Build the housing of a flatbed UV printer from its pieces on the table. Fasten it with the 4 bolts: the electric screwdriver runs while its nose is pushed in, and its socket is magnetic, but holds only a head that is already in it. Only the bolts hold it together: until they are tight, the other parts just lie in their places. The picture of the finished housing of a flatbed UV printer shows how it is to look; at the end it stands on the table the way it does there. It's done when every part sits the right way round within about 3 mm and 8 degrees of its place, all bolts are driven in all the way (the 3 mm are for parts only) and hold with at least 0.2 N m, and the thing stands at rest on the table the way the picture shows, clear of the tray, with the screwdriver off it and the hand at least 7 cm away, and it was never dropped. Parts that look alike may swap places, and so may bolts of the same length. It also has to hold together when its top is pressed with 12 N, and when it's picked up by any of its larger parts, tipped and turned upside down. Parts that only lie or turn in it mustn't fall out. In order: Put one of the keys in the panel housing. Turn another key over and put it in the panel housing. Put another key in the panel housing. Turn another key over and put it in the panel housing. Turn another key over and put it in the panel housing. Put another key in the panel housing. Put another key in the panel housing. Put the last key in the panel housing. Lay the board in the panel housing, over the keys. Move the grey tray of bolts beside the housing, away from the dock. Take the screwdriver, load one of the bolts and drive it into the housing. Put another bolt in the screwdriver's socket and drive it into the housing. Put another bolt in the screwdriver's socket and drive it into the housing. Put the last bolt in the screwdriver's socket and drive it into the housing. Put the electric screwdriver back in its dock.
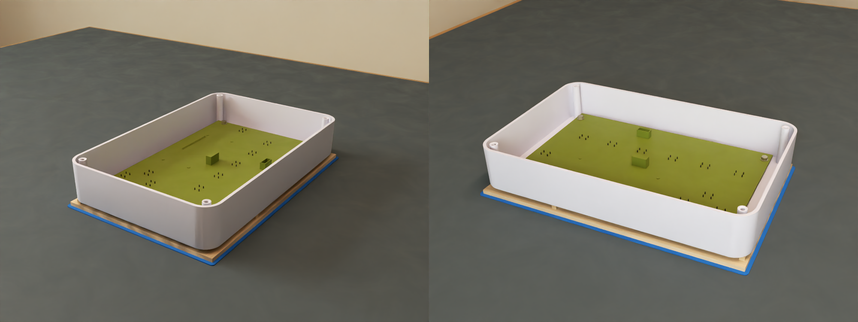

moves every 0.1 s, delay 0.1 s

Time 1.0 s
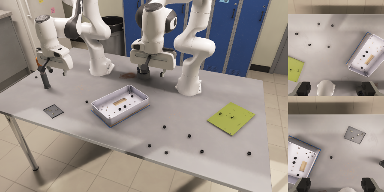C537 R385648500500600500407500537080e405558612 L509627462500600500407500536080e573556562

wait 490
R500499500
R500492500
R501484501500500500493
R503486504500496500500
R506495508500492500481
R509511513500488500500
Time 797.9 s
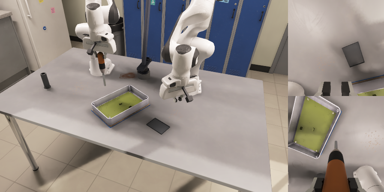C537 R433645541501600500407501536037e417560654 L543674473500600500408500460017e583556562

R447486503
R447487504
R447488506
R447489507
R446489508
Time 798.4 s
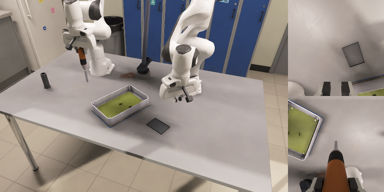C537 R405638543501600500407501536037e417562660 L543674473500600500408500460017e583556562

R446489509
R445489510
R446490512
R447491514
R448490515
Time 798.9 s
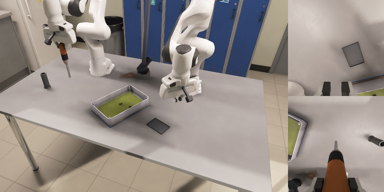C537 R377633548501600500407501536037e417562660 L543674473500600500408500460017e583556562

R447491516
R447492517
R448494519
R449495520
R450497522
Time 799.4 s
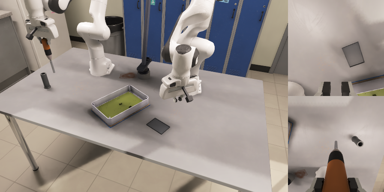C537 R349630558501600500407501536037e415561657 L543674473500600500408500460017e583556562

R452498525
R455500528
R461506529
R469512529
R482516522
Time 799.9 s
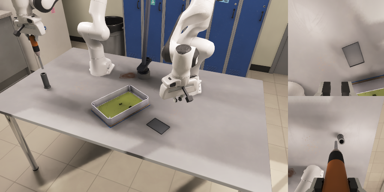C537 R327631571501600500407501536037e412559654 L543674473500600500408500460017e583556562

R493516513
R498510505
hold
hold
hold
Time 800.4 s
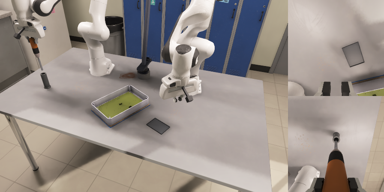C537 R323636577500600500407500537037e412559654 L543674473500600500408500460017e583556562

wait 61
R500502500
R500513500
R500524500
R500533500
R499536500
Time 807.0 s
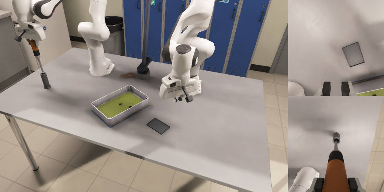C537 R323642576501600500407500537037e411559652 L543674473500600500408500460017e583556562

R500538501
R500536501
R500530501
R500522501
R500515500
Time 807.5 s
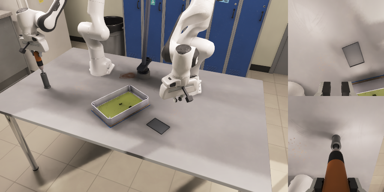C537 R323661577501600500407500537037e406557645 L543674473500600500408500460017e583556562

R501511500
R501508500
R500506500
R499505500
R499504500
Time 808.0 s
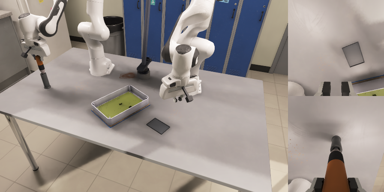C537 R323667577500600500407500537037e403557641 L543674473500600500408500460017e583556562

R499503500
R500502500
R500501499
R501501499
hold
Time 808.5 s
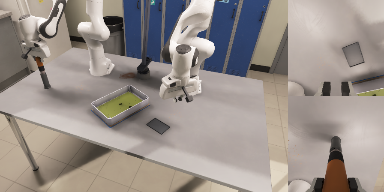C537 R323669577500600500407500537037e402557640 L543674473500600500408500460017e583556562

hold
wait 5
R500500500500500500524
hold
hold
hold
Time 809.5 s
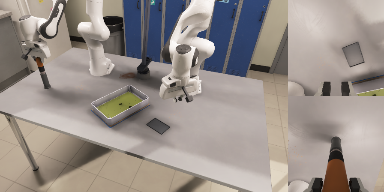C537 R323670577500600500407500537049e402557639 L543674473500600500408500460017e583556562

hold
hold
R500497500
R499488500
R499477500
R500468500
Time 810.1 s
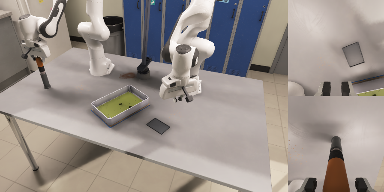C537 R323668577500600500407500537061e403557641 L543674473500600500408500460017e583556562

R501465500
R500471500
R499480500
R500491500
hold
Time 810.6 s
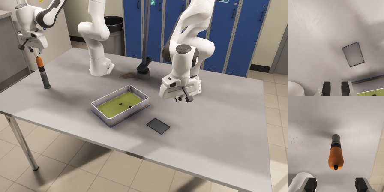C537 R323653577500600500407500537061e408558648 L543674473500600500408500460017e583556562

hold
hold
hold
hold
hold
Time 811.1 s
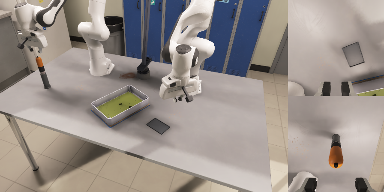C537 R323652576500600500407500537061e409558649 L543674473500600500408500460017e583556562

hold
hold
hold
hold
hold
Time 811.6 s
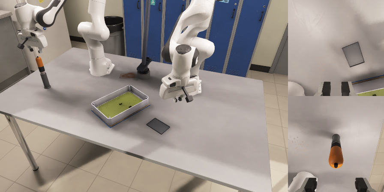C537 R323652576500600500407500537061e408558649 L543674473500600500408500460017e583556562

done
